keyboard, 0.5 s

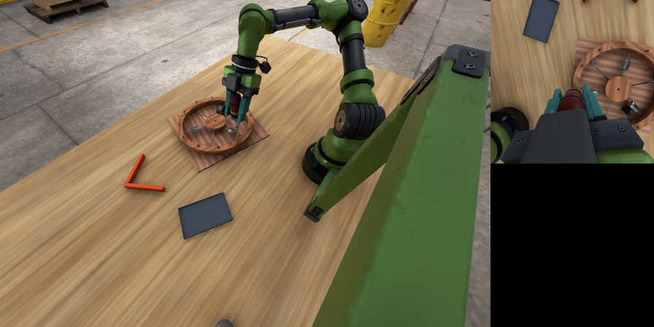R -30 363 421, -21 93 -29, -79 1 61, 39. Camera 534, 0 83 55, 100 0 0

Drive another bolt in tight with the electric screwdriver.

> x10
